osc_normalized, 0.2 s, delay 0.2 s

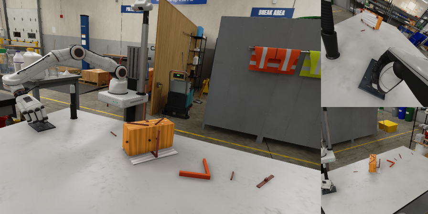R 661 -1 12, -24 9 -97, 4 100 8, 0, tips 24 55 154, 26 76 157, 9 62 101, -14 58 90, -30 56 81. Base. Camera 1132 1136 503, -80 -52 -30, -56 82 10

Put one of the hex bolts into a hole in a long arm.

[0.000, 0.000, 0.000, 0.000, 0.000, 0.000, 1.00, 0.000, 0.000, 0.000, 0.000, 0.000, 0.000, 0.000, 0.000, 0.000, 0.000, 0.000, 0.000, 0.000, 0.000, 0.000, 0.000, 0.000, 0.000]
